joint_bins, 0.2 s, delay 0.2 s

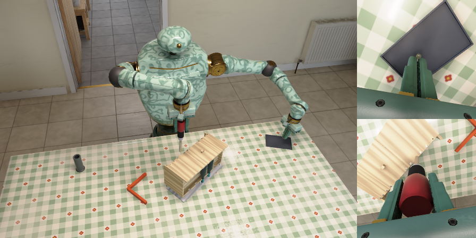R joints 131 12 -104 76 -95 111 24, 516 -40 375, 2 0 -100, 1 -100 0, 36. L joints -2 83 -5 79 -113 89 -112, 366 602 63, 0 -13 -99, -96 -29 4, 2. Torso joints 283. Base. Camera 1487 -243 1318, -73 14 -67, 18 98 1

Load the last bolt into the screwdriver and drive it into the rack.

138 108 132 108 132 141 124 0 170 115 109 125 119 159 119 0 128 128 128 128
